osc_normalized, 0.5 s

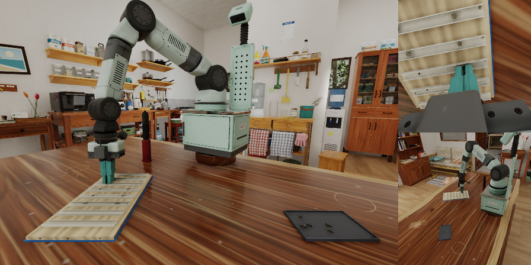R 449 -147 26, 4 2 -100, 57 -82 0, 5. Camera 739 405 270, -82 -55 -16, -56 83 1

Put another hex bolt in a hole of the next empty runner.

[-0.006, -0.001, -0.003, 0.000, 0.000, 0.000, 0.41]
